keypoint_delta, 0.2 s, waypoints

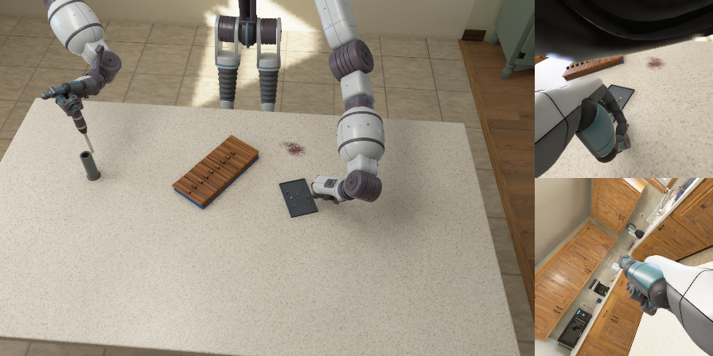R -557 1022 1069, 33 0 -95, -95 0 -33, 0, tips 71 123 96, 33 57 70, 7 45 70. L 213 1350 1014, 10 98 20, 90 0 -44, 0, tips 24 -49 133, 28 -65 136, 9 -54 86. Base. Camera 1376, 1 77 63, 100 -1 0

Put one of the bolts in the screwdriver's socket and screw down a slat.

R500499500500502500500502500t500500500i500502499m501503498 L500500500t500499500i500502499m500500501 B500500500
